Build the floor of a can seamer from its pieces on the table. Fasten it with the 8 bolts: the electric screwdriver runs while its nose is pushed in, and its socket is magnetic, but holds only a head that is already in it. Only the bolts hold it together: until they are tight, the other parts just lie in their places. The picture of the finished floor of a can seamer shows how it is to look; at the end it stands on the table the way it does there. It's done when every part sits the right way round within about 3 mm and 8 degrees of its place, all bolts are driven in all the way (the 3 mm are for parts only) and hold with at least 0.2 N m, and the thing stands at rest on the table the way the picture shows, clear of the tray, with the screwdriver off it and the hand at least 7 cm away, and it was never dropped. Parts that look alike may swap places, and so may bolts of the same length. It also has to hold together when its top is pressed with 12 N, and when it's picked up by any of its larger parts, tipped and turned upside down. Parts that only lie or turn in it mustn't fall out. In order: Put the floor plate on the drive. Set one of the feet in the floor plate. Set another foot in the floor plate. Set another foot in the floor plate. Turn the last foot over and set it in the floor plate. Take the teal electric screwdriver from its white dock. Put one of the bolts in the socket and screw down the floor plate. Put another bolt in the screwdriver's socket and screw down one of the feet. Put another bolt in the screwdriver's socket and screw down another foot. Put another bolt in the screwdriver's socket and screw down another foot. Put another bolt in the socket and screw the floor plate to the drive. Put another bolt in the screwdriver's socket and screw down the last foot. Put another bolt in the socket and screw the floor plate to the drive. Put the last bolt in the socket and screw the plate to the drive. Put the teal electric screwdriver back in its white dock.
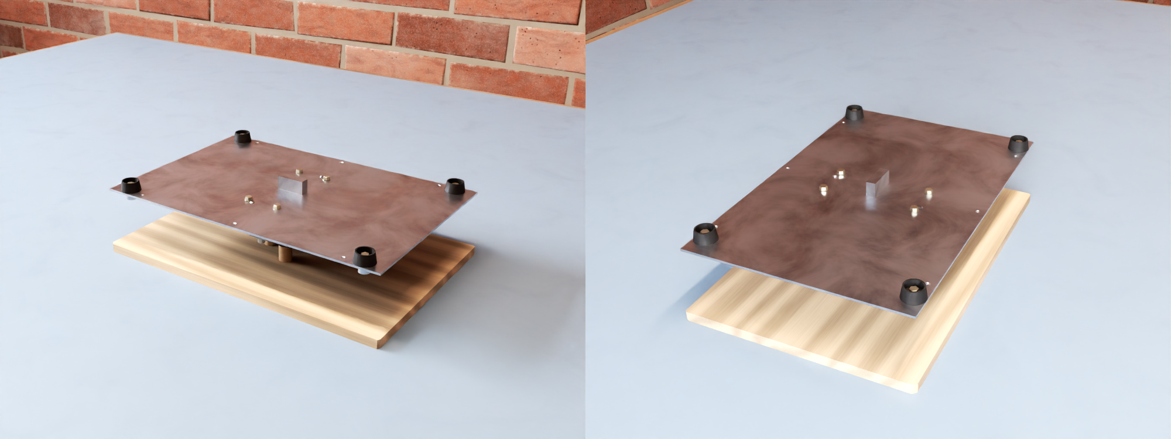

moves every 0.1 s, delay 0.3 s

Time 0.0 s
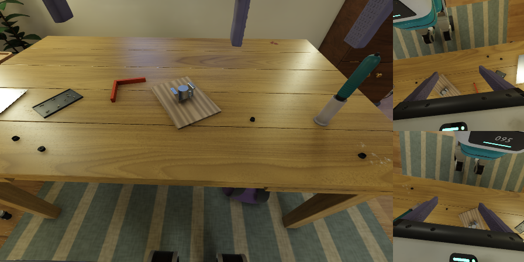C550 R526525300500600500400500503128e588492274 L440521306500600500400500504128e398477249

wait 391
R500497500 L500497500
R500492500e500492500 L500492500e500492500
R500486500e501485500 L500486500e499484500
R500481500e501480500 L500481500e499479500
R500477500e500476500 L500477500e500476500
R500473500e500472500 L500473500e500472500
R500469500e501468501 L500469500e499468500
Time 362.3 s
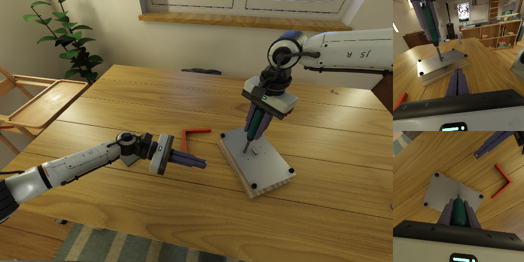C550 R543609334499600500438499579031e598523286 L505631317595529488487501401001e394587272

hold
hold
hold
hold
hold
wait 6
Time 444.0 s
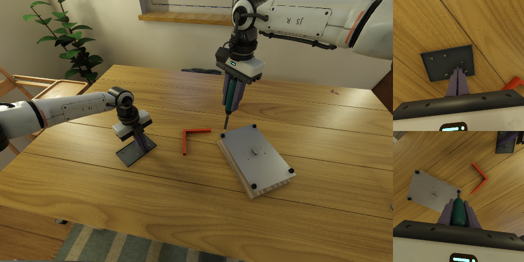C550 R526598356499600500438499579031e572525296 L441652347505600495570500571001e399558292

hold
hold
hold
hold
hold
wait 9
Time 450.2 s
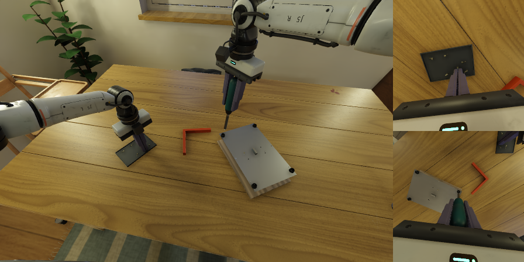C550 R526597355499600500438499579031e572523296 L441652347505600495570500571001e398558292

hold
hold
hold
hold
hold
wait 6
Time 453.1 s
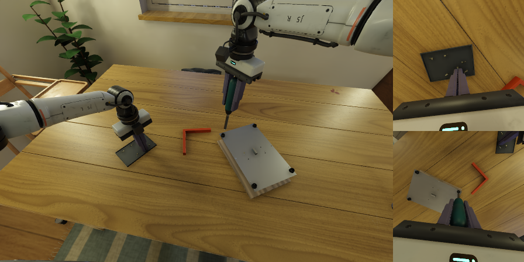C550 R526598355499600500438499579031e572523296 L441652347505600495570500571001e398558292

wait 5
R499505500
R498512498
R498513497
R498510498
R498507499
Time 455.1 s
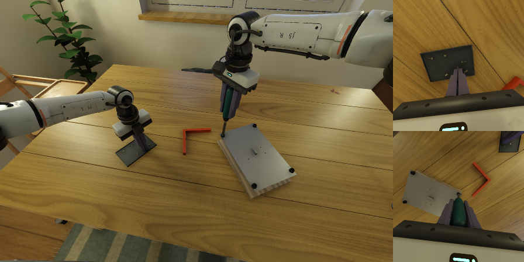C550 R524605355499600500438499579031e572527297 L441652347505600495570500571001e398558292

hold
hold
hold
hold
hold
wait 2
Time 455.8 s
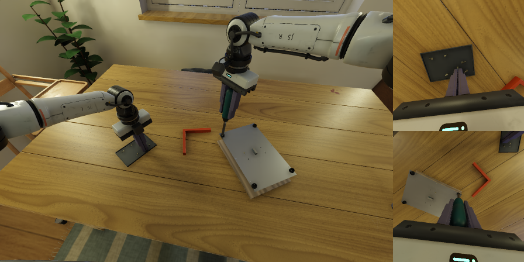C550 R524606355499600500438499579031e572527297 L441652347505600496570500571001e398558292

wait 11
L500498499
R500500501 L499489499
R500500501 L500479499500502500500
R499500500 L503474498500508500500
R498500499 L507475496500513500500
R499500498 L508482496500516500500
R501500498 L507489496499517500500
R502501498 L508492495499518500500
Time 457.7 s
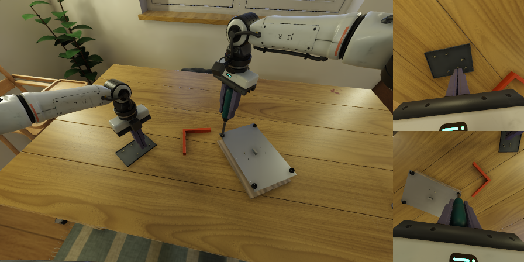C550 R524606355499600500438499579031e571527297 L442643346504600495576500565001e396553291

R503501500 L509494495500518500500e504494503
R502501501 L509497495500519500500
R501501502 L509499496500519500500
R499501501 L508500496500518500500
R498501500 L508499496500518500500
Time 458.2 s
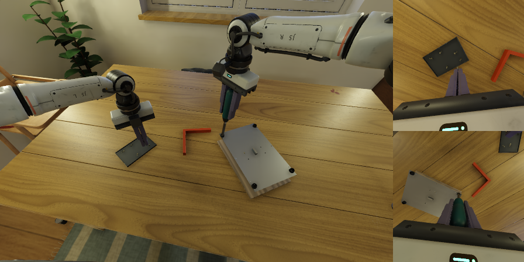C550 R524607354499600500438499579031e573527297 L446638344502600494592500540001e397551292

R498501499 L509499496500519500500
L509499496501519500500
R500502499 L509499496502518500500
R501502499 L510500496503518499500
R501504499 L512500496504518499500
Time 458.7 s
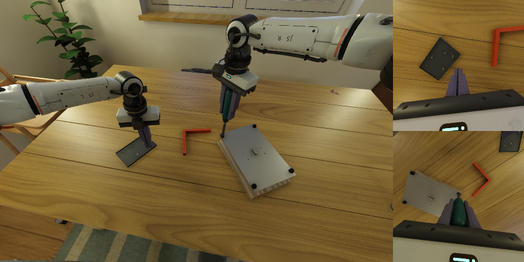C550 R524607355500600500438500579031e572528297 L451638342500600493600500505001e400551294

R501505499 L512500495505518499500
R501506499 L513500496505518498500
R501506499 L513500496506517497500
L514500496507517496500
L514500496507516496500
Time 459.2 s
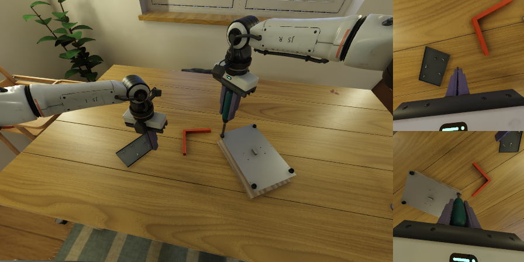C550 R524608354499600501438499579031e573528297 L457637339500600501595500467001e399550294

R500504500 L515500496508516495500
L516500495508516494500
L516500495508515493500e488500493
R500505499 L517499495508514492500
L517498494509513490500
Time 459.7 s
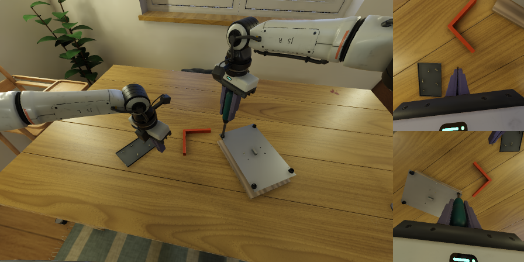C550 R524608355499600501438499579031e572528297 L465637336510599514580501439001e395551291

L518498494509513489500
L518499494508513489500
L518499495508513489500
R500505499 L518498495508512488500
R500505499 L518498494507512488500
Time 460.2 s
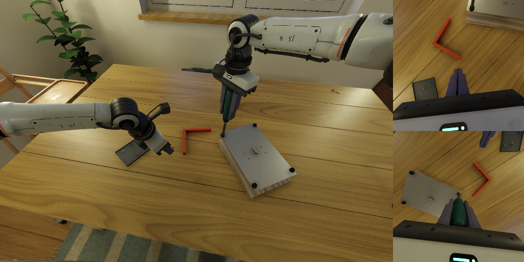C550 R524607354499600501438499579031e573528297 L473635334529593524563500422001e389551287

L518498492506513487500
L519498492506513487500e495503492
R500505499 L518498492505513487500
L518498491504512487500
R500506500 L517498491504512487500
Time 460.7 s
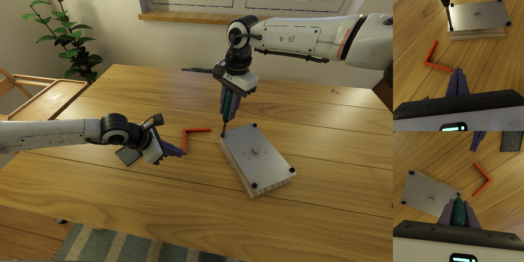C550 R524607354499600501438499579031e573528297 L483634330554580526542500409001e383556281

L517497492504513486500
R500505499 L517497491503513486500
L517496490503513486500
L517496490502513486500
L517496489501513486500
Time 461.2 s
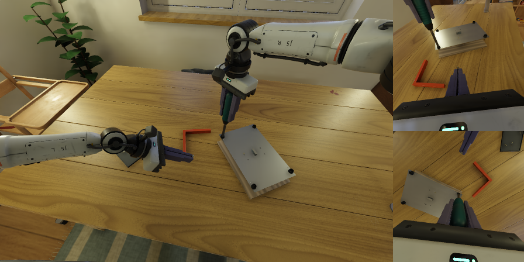C550 R524609355499600501438499579031e572529297 L493635325577562516520500402001e383564277

L516496490501512486500
R500505499 L514496491500511487500
R500506500 L512497493500509490500
L508498495500506493500
L504500498
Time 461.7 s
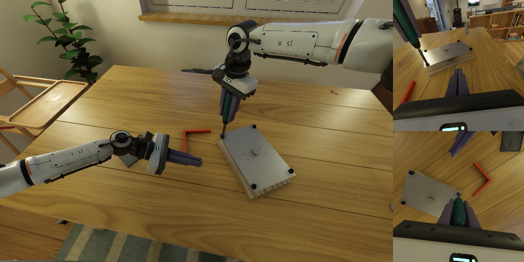C550 R524609354499600501438499579031e573529297 L503632319593537495494501400001e391584272

hold
hold
L500500500
hold
hold
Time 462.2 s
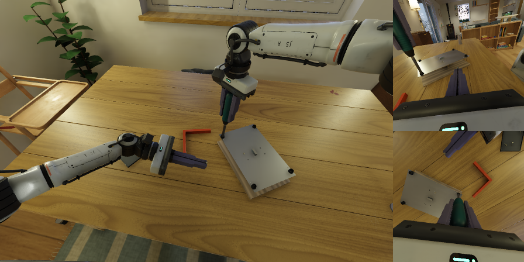C550 R524610355499600501438499579031e572529297 L506632317595529488487501401001e394587273

hold
hold
hold
hold
hold
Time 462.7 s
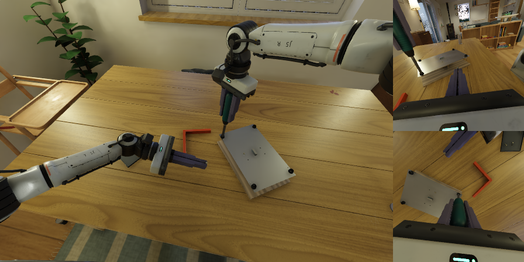C550 R524610355499600501438499579031e572529297 L506632317595529488487501401001e394587272

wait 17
R500501500
R500495501
R499488502
R499482501
R498470499501498500500
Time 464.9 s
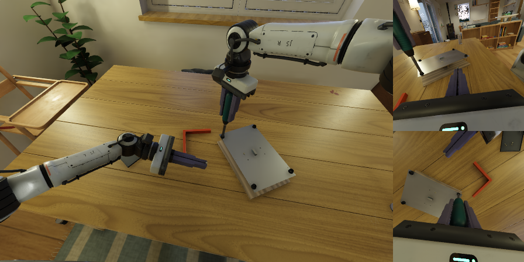C550 R524609355499600500438499579031e572529297 L506632317595529488487501401001e394587272

R497465494500496500500
R494469488500491500500
R490480482500485500500
R488489478500482500500
R488492477499482500500
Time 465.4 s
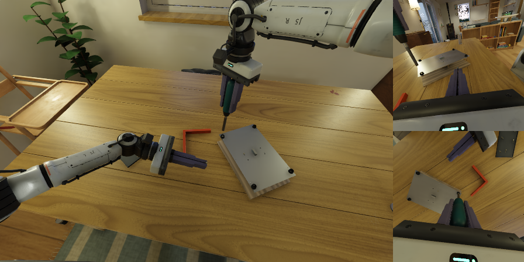C550 R523596353499600500435499576031e572524296 L505632317595529488487501401001e394587272

R489494477499482500500
R489494478500482500500
R488494477500481500500
R488495477499481500500
R488496477499482500500
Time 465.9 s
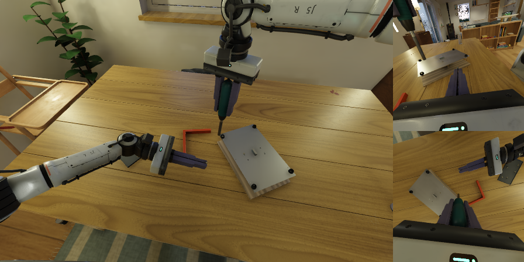C550 R516591340499600500412499547031e577518293 L505632317595529488487501401001e394587272

R488496477500482500500
R488496477500481500500
R489496477500481500500e498495498
R489498478499483500500
R490501479499484500500
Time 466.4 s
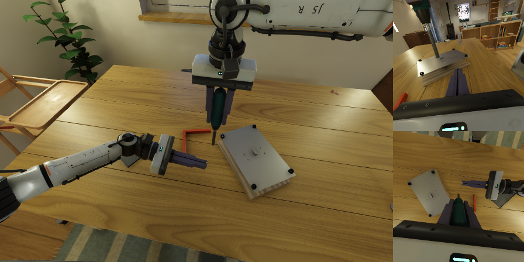C550 R510589328499600500401499517031e577517293 L506632317595529488487501401001e394587272

R492507483500487500500
R494514489500492500500
R497512494
R499505498499499500500
hold
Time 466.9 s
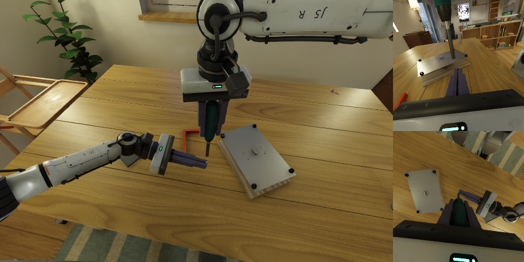C550 R505590318500600500401500487031e576516293 L506631317595529488487501401001e394586272

hold
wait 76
R500501500
R501506500
R501509500
R501508500
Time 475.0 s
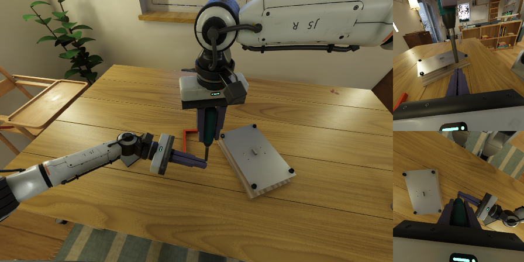C550 R505593317500600499401500486031e576517293 L506631317595529488487501401001e394586272

R501505500
R500503500
R500502500501505500500
R499501500501519500500
R500500500500530500500e498493498
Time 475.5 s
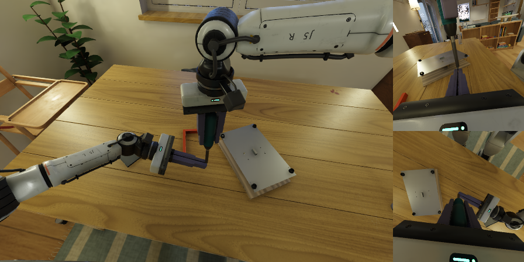C550 R505597317500600499401500486031e576520294 L506631317595529488487501401001e394586272

R500500501500534500500
R500500501500534500500
R500500500500534500500 L500498500
R500500500500535500500
R501500500500535500500e499492498
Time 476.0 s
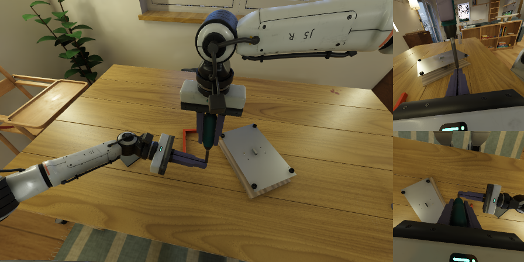C550 R505597317500600500405500530031e575517293 L505631317595529488487501401001e394586272

R500500500500534500500
R500501500500534500500
R500501500500534500500
R500500500501534500500
R500500499501535500500e497491497
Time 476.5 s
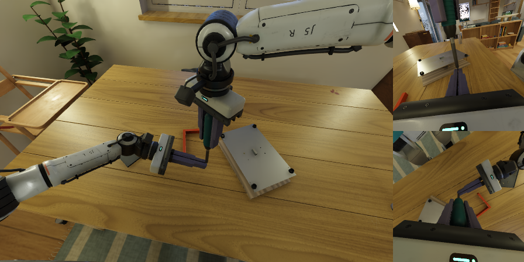C550 R505597318500600500438500578031e575514293 L505631317595529488487501401001e394586272

R500501499500535500500
R499501500500534500500
R499501500500534500500
R499500500500529500500e496492497
R500500500500516500500
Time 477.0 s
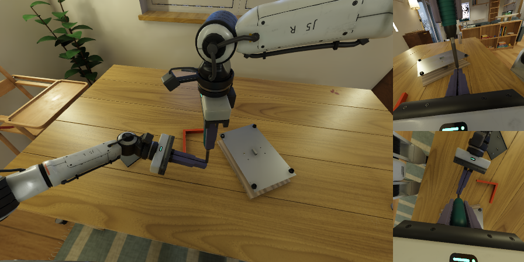C550 R506597317500600500505500600031e573510291 L505631317595529488487501401001e394586272

hold
hold
R500500500
hold
hold
